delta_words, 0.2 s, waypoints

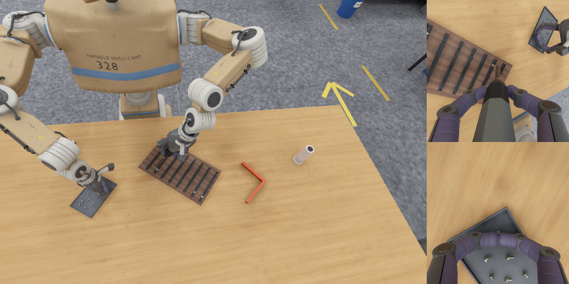R -323 875 263, 10 99 6, 53 0 -85, 0, tips 0 -7 130, 0 7 131. L -75 704 348, -42 91 -1, -91 -42 -3, 23, tips 0 19 145, 0 -21 146. Base. Camera 1637, 11 86 49, 99 -12 0

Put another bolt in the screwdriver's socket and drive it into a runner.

R right 1 up 9 away 1t500502498i500494496 L right 0 tipaway 0 close 16t500479491i500535482 B500500501
